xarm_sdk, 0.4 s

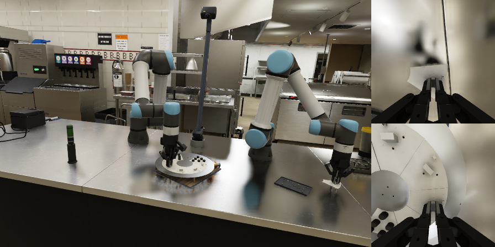R 483 -59 69, 0 -1 -100, 90 -45 0, 7. L 319 757 30, 0 0 -100, 15 99 0, 7. Camera 1476 231 532, -95 -21 -25, -23 97 5
right.set_servo_cartesian([482.6, -58.9, 68.8, 179.7, 0.5, 63.5])
right.set_gripper_position(74)
left.set_servo_cartesian([318.8, 756.5, 30.4, 179.7, 0.1, 171.5])
left.set_gripper_position(70)

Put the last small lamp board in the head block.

right.set_gripper_position(224)
left.set_servo_cartesian([318.8, 756.5, 30.8, 179.7, 0.1, 171.5])
left.set_gripper_position(61)
